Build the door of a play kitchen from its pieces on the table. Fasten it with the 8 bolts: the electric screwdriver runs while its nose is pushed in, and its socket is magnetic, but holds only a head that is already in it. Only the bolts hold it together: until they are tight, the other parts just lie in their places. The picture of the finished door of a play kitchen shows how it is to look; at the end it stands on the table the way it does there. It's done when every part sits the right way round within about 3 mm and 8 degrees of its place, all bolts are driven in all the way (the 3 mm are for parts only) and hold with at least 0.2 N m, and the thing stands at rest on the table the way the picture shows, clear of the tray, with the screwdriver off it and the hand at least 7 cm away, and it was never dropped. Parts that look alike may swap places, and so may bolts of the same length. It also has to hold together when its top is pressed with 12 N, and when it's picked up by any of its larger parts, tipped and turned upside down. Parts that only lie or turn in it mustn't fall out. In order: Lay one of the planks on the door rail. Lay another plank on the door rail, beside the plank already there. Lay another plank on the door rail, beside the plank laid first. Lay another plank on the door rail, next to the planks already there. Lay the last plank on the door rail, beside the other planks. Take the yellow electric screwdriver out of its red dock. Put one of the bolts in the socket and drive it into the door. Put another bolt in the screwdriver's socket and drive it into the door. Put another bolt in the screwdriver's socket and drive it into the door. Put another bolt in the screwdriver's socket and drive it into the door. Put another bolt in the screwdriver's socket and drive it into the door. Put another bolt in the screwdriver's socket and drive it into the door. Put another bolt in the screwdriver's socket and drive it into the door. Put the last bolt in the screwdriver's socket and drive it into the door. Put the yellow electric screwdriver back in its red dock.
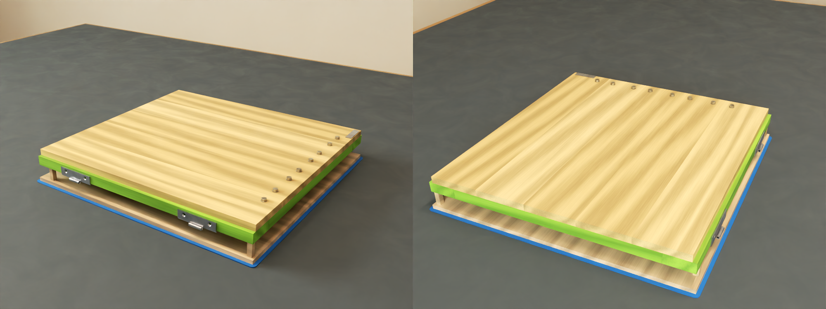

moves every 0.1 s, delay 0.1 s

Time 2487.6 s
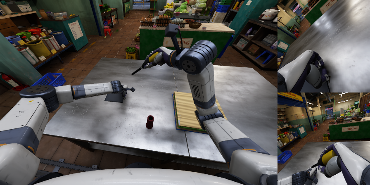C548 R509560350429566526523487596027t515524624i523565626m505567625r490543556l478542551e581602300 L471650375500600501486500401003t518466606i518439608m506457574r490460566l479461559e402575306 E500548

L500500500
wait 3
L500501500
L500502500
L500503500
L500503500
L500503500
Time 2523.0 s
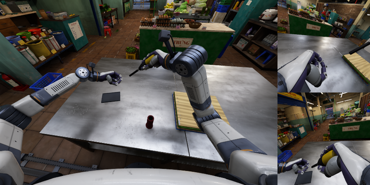C548 R505564351429566526523487596027t515524624i523565625m505567625r490543556l478542551e579604299 L469605364577558472465501406000t517460605i520447607m506455565r490458557l478459552e379580285 E500548

R494506502
R494505502 Lt501497499
R494505502
R494505501
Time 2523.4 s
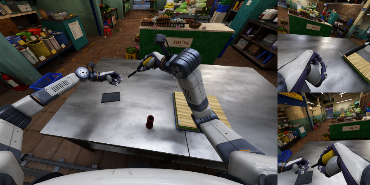C548 R502567352429566526523487596027t515524624i523565625m505567625r490543556l478542551e577606298 L469605364577558472465501406000t518459606i520447607m506455565r490458557l478459552e379580285 E500548

R495505501501500501500
R495505501
R494505501
R494504502
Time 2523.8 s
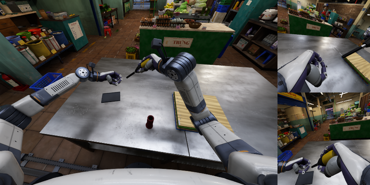C548 R499569353428565526523487596027t515524624i523565625m505567625r490543556l478542551e576608297 L469605364577558472465501406000t518459606i520447607m506455565r490458557l478459552e379580285 E500548

R494505502
R494505502
R494505502
R494505502
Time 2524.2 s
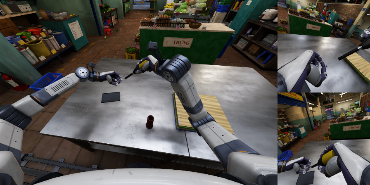C548 R497572354428565526523487596027t515524624i523565625m505567625r490543556l478542551e575609296 L469605364577558472465501406000t518459606i520447607m506455565r490458557l478459552e379580285 E500548

R494506501
R494506501t502529490
R495505502
R496504502
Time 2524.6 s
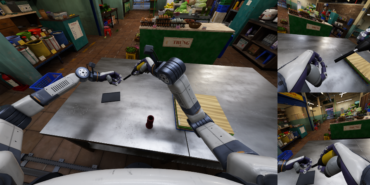C548 R495574355429565526523487596027t515524624i523565625m505567625r490543556l478542551e574610296 L469605364577558472465501406000t518459606i520447607m506455565r490458557l478459552e379580285 E500548

R496504502m501487496
R495504502
R495504501
R496503501
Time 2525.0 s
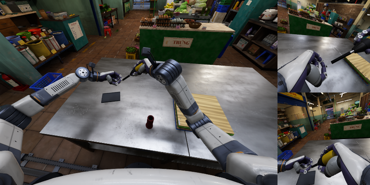C548 R492577356429565526523487596027t515524624i523565625m506567626r490543556l478542551e572611295 L469605364577558472465501406000t518459606i520447607m506455565r490458557l478459552e379580285 E500548

R497503501
R497503501t503529490
R498503501m499487495
R498502500
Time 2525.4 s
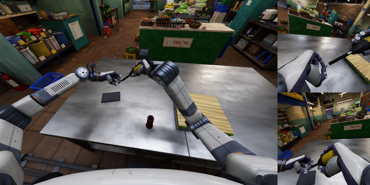C548 R491578356429565526524487596027t515524624i523565625m506567626r490543556l478542551e571612295 L469605364577558472465501406000t518459606i520447607m506455565r490458557l478459552e379580285 E500548

R498501500
L500499500t501497498
R499500500
hold
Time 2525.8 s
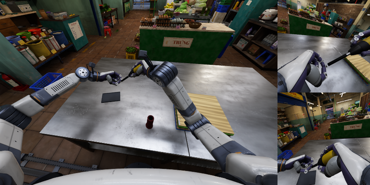C548 R490579356429565526524487596027t515524624i523565625m505567626r490543556l478542551e571612294 L469605364577558472465501406000t518460606i520447607m506455565r490458557l478459552e379580285 E500548

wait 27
Rt504529490
hold
hold
Rt503529490
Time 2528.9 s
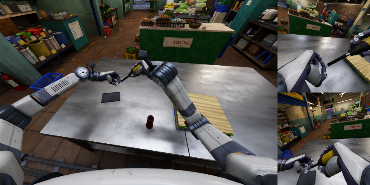C548 R490579356429565526524487596027t515524624i523565625m505567625r490543556l478542551e571612294 L469605364577558472465501406000t518460606i520447607m506455565r490458557l478459552e379580285 E500548

hold
hold
hold
hold
hold
hold
hold
Rm500487495
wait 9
Rt502529490
Ri498487496
hold
hold
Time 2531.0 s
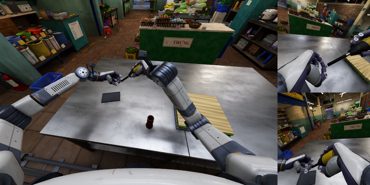C548 R490579356429565526524487596027t515524624i523565625m505567625r490543556l478542551e571612294 L469605364577558472465501406000t518460606i520447607m506455565r490458557l478459552e379580285 E500548

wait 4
L500499499500500501500
L501499499498497505500
L501498499497494509500e496480503
L501497500
R501499499 L500497500500498503500
